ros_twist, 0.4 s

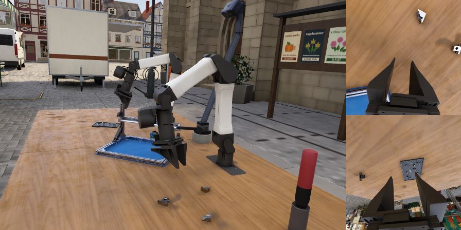R 306 -403 116, 32 -11 -94, 33 94 0, 56. L 285 355 51, -9 26 -96, 86 51 6, 40. Camera 655 1112 408, -39 -90 -21, -92 39 5

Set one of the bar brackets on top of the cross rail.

right_twist: {linear: {x: 0.000, y: 0.000, z: 0.000}, angular: {x: 0.00, y: 0.00, z: 0.00}}
right_gripper: {position: 0.056}
left_twist: {linear: {x: -0.108, y: 0.098, z: -0.037}, angular: {x: 0.06, y: 0.18, z: 0.45}}
left_gripper: {position: 0.040}
